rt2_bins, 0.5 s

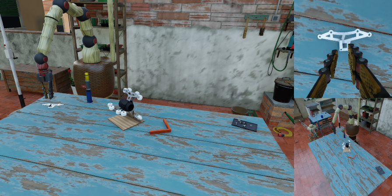R 546 -86 88, -1 -1 -100, -25 97 -1, 24. Base. Camera 1635 923 664, -89 -21 -41, -24 97 2

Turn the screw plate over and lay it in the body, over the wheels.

0 128 128 123 128 128 128 209 128 128 128
